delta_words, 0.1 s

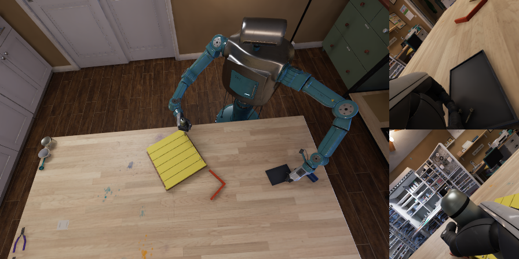R -66 958 494, 89 5 -45, -45 5 -89, 0, tips 35 64 103, 20 38 68, 5 37 67. L 516 1158 234, -4 100 -3, 78 5 62, 0, tips 18 -40 106, 19 -52 108, 7 -44 66. Base. Camera 1157, -5 89 45, 100 6 0

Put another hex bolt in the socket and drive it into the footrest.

R down 6 tipright 1t499501499i501507490m500509490 L left 4 up 4 tipaway 0t500498499i501503498m500500500
